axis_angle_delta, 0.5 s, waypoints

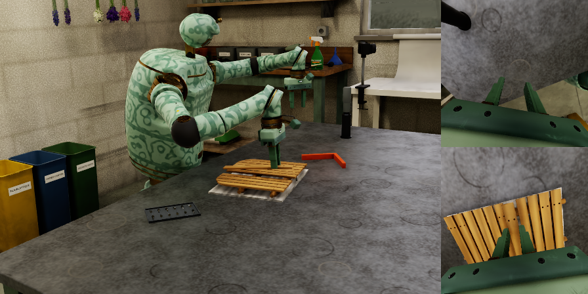R 515 -324 836, 8 -1 -100, -18 -98 0, 21. L 520 328 904, 0 0 -100, -86 -50 0, 42. Base. Camera 737 -1828 1314, -25 93 -26, 97 25 -4

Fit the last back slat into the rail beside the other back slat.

right position: 0.2 -0.1 -2.9; rotation: 0.51 -0.54 0.67 0.7; gripper: 1.6
base: 0.0 0.0 0.0
